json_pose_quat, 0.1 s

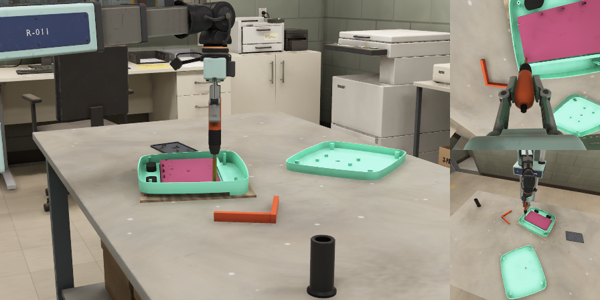R 656 163 193, -6 -8 -100, 43 90 -9, 30. Base. Camera 56 -1239 473, 40 89 -23, 91 -41 -1
{"arm": {"position": [0.656, 0.163, 0.193], "rotation": [0.018, -0.223, -0.974, 0.044], "gripper": 0.030}, "base": [0.000, 0.000, 0.000]}

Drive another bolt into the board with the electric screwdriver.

{"arm": {"position": [0.659, 0.168, 0.184], "rotation": [0.025, -0.222, -0.973, 0.054], "gripper": 0.020}}
